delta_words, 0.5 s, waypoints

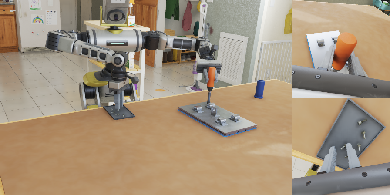R -99 498 1274, 0 100 0, -33 0 -94, 24. L 310 375 1327, 1 39 -92, -100 1 0, 30. Base. Camera 1285, 2 34 94, 100 -4 0

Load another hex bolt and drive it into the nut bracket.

R left 3 away 2 cw 30 close 13 L down 7 near 1 tipaway 0 close 10 B500500500
